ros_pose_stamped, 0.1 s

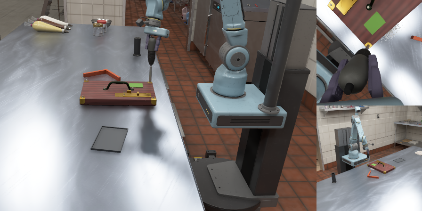R 439 -46 196, 18 30 -94, 86 -51 0, 34. Base. Camera 579 1364 586, -13 -89 -43, -99 11 7
pose: {position: {x: 0.4393, y: -0.0458, z: 0.1964}, orientation: {x: -0.856, y: -0.486, z: -0.154, w: 0.090}}
gripper: {position: 0.0341}
base: {forward: 0.0000, left: 0.0000, turn_left: 0.000}

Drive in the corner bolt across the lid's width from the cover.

pose: {position: {x: 0.4393, y: -0.0458, z: 0.1927}, orientation: {x: -0.856, y: -0.487, z: -0.153, w: 0.088}}
gripper: {position: 0.0000}
base: {forward: 0.0000, left: -0.0001, turn_left: 0.000}
